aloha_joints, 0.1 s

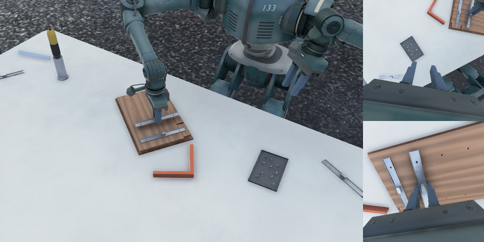R joints 92 34 -107 89 -88 75 90, 500 -161 805, -1 0 -100, -58 -81 1, 18. L joints 102 70 -71 122 -75 95 16, 385 252 1043, 24 -20 -95, -64 -77 0, 35. Torso joints 312. Base. Camera 1269 422 1692, -62 -38 -68, -53 85 1
[1.776, 1.221, -1.241, 2.135, -1.304, 1.663, 0.279, 0.32, 1.613, 0.588, -1.864, 1.559, -1.532, 1.304, 1.577, 0.17, 0.312, 0.000, 0.000, 0.000]

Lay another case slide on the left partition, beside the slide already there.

[1.776, 1.221, -1.241, 2.135, -1.304, 1.663, 0.279, 0.32, 1.602, 0.589, -1.867, 1.558, -1.541, 1.292, 1.574, 0.12, 0.312, 0.000, 0.000, 0.000]
